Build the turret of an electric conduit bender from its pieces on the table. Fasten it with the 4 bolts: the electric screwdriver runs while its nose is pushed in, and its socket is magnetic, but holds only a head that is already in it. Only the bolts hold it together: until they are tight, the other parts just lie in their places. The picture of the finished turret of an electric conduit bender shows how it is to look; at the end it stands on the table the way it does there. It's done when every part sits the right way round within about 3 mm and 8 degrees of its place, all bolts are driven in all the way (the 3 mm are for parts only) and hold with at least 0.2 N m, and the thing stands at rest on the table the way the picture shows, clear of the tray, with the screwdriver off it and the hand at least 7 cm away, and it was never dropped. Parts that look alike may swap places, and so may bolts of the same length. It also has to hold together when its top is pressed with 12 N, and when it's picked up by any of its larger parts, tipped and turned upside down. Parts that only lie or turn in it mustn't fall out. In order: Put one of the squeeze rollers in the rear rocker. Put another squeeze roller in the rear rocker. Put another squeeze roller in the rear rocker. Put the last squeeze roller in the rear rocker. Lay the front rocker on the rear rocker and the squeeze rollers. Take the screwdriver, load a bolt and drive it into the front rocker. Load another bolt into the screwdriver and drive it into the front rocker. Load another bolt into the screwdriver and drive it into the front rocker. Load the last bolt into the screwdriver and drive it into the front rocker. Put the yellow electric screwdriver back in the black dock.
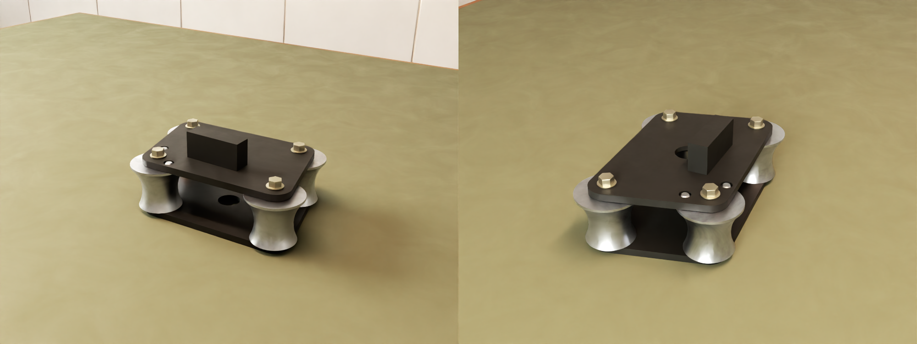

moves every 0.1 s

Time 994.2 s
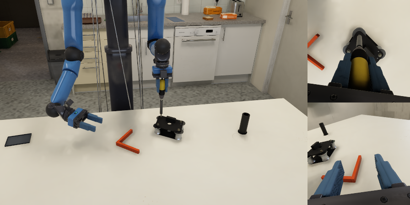C530 R438667491595519474474501404060e394610570 L511649542501600492599500517030e502610624

L500502500
hold
hold
hold
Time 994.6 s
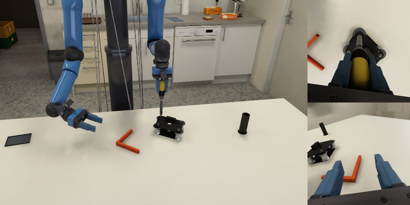C530 R438667491595519474474501404060e394610570 L511650542501600492599501517030e502610624

hold
hold
L500500501
L500502501
L500504500
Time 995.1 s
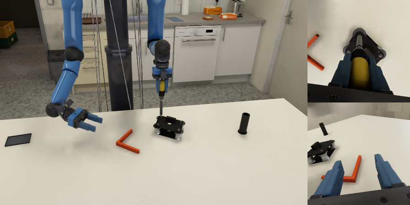C530 R438667491595519474474501404060e394610570 L511650542501600491599501517030e502610624

L500505500
L500505500
L500505501
L500505501
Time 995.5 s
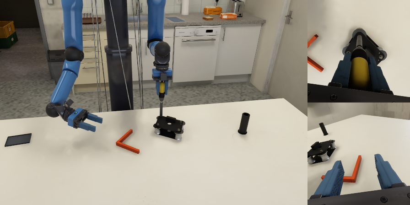C530 R438667491595519474474501404060e394610570 L511653542501600491599501517030e502609624

L500506501
hold
hold
L500505500
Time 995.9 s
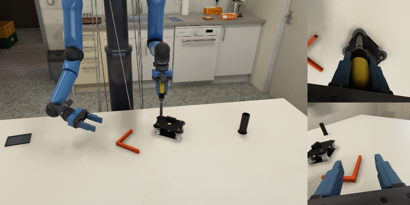C530 R438667492595518474474501404060e394610570 L511653542501600491599501517030e502609625

hold
hold
L500505501
hold
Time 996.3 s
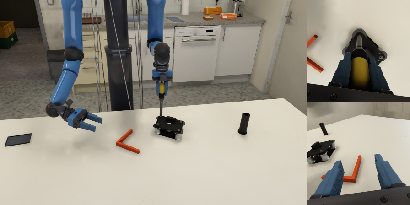C530 R438667492595518474474501404060e394610570 L511654542501600491599500517030e502609625

hold
hold
L501505501
hold
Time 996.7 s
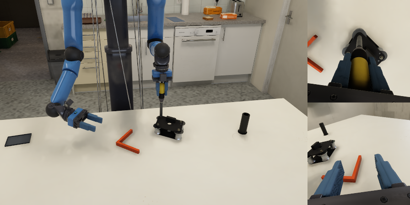C530 R438667492595518474474501404060e394610570 L511654542501600491599501517030e502609625

L500505501
L500505500
L500506500
hold
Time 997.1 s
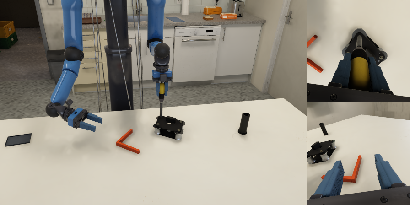C530 R438667492595518474474501404060e394610570 L511654542501600491599500517030e502609625

hold
hold
hold
hold
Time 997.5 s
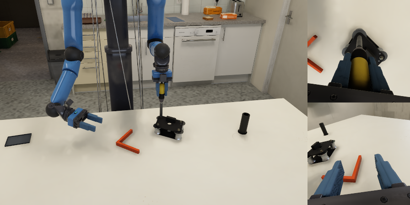C530 R438667492595518474474501404060e394610570 L511654542501600491599500517030e502609625

hold
hold
hold
L500505501
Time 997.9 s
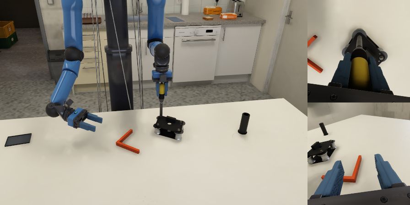C530 R438667492595518474474501404060e394610570 L511654542501600491599500517030e502609625

hold
hold
L501505501
hold
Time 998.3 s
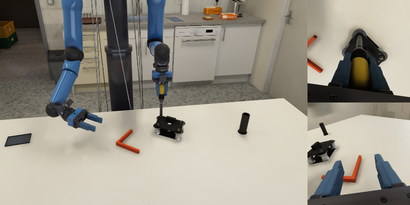C530 R438667492595518474474501404060e394610570 L511655542501600491599501517030e502609625

L500505500
hold
hold
L501505501
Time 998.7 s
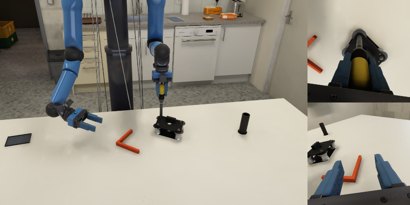C530 R438667492595518474474501404060e394610570 L511655542501600491599500517030e502609625

hold
L500506501
L500505501
hold
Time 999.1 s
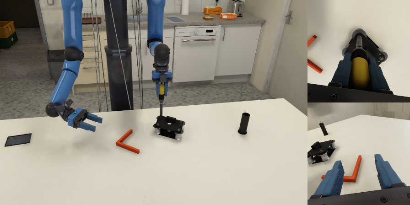C530 R437667492595518474474501404060e394610570 L511655542501600491599500517030e502609625

hold
hold
hold
hold
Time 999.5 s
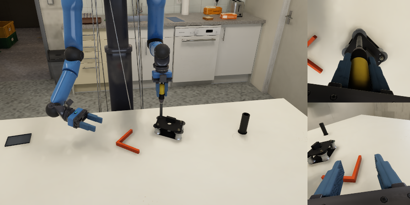C530 R438667492595518474474501404060e394610570 L511655542501600491599500517030e502609625

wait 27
L501503501
L500495501
L502486500
L507477498
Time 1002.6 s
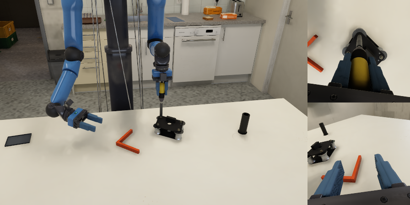C530 R438667491595519474474501404060e394610570 L512652542501600492599501517030e502610624

L515473494
L528483488
L539494484501500500500
L544499483
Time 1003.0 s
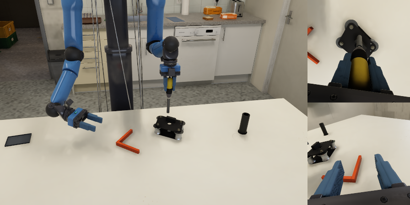C530 R438667492595518474474501404060e394610570 L523645538500600492599501517030e501611614

L546499483
L547498485
L547497486
L546496489
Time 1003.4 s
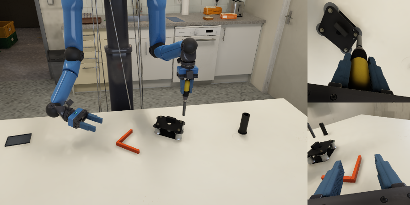C530 R438667491595519474474501404060e394610570 L544645531500600493599501517030e506611601

L546496491
L547495492
L547494494
L547493496
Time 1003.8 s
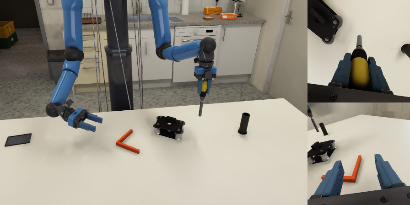C530 R438667491595519474474501404060e394610570 L565643528500600493599501517030e516609590

L547493497
L547492499
L547492501
L547491503
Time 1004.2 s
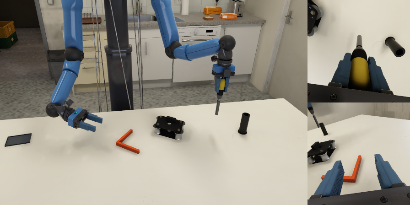C530 R438667491595519474474501404060e394610570 L586640528500600493599501517030e529605583

L547491503
L547492502
L546494501
L543496498
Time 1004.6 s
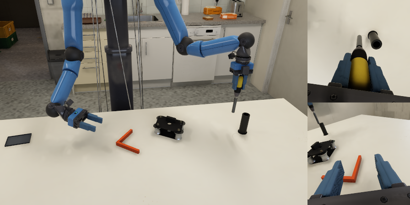C530 R438667491595519474474501404060e394610570 L607637529500600493599501517030e543598577

L538497496
L528497496
L518498497
L508499498
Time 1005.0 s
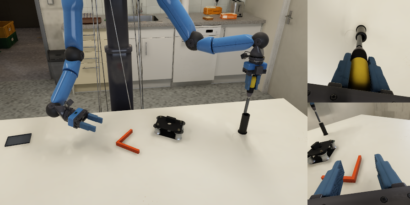C530 R438667491595519474474501404060e394610570 L621637528500600493599501517030e553590574

hold
hold
hold
hold
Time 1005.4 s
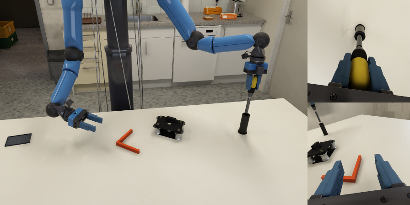C530 R438667491595519474474501404060e394610570 L621637527500600493599501517030e554590574

hold
hold
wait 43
L500501500
L501507500
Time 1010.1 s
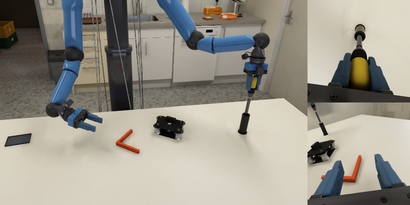C530 R438667491595519474474501404060e394610570 L621638527500600493599501517030e554590574

L501514500
L500520500
L500526500
L500530501
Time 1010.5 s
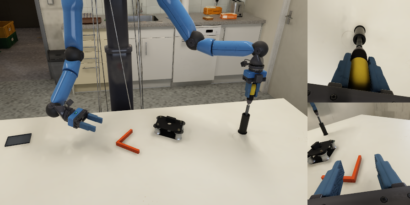C530 R438667491595519474474501404060e394610570 L621648527500600493599501517030e553590574

L500532501
L500531501
L499527500
L499520500
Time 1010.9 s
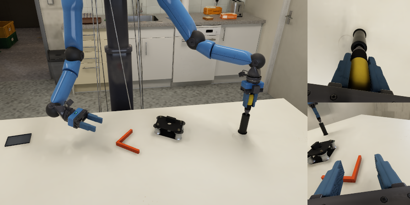C530 R438667491595519474474501404060e394610570 L621662527500600493599501517030e554590573

L500513500
L500509500
L500506500
hold
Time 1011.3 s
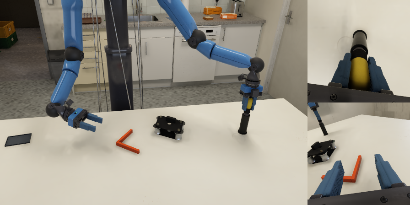C530 R438667492595519474474501404060e394610570 L621666527500600493599501517030e555588573

hold
hold
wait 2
L500501500500500499529
hold
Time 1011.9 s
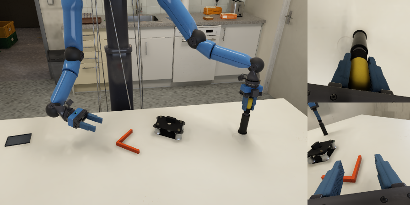C530 R438667491595519474474501404060e394610570 L621666527501600493599501517030e555588573

hold
hold
hold
hold
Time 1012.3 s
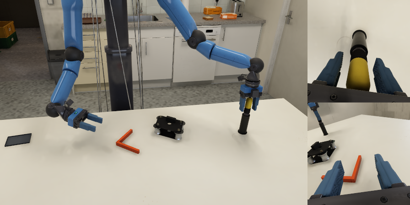C530 R438667491595519474474501404060e394610570 L621666527501600493599500517059e555589573

hold
hold
hold
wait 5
L500495501
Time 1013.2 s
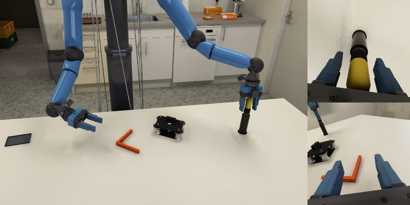C530 R438667491595519474474501404060e394610570 L621666527501600493599500517059e555589573

L500487500
L500478500
L500468500
L500463500
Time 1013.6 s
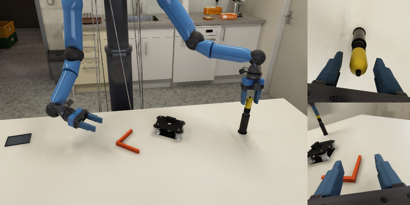C530 R438667491595519474474501404060e394610570 L621654527501600493599500517059e553590574

L500462500
L500468500
L500477500
L500486500
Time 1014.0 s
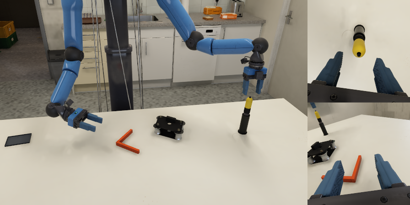C530 R438667491595519474474501404060e394610570 L621642527501600493599500517059e553590574

hold
hold
hold
hold
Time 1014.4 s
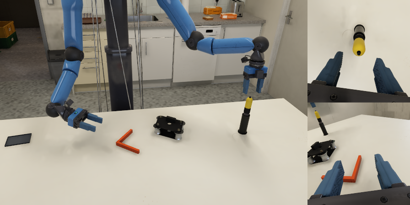C530 R438667491595519474474501404060e394610570 L621641527501600493599500517059e553590574

hold
hold
hold
hold
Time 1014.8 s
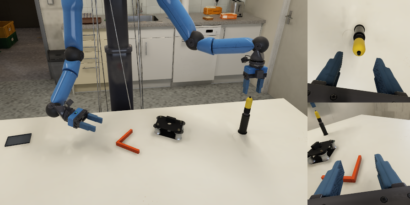C530 R438667491595519474474501404060e394610570 L621641527501600493599500517059e553590574

done
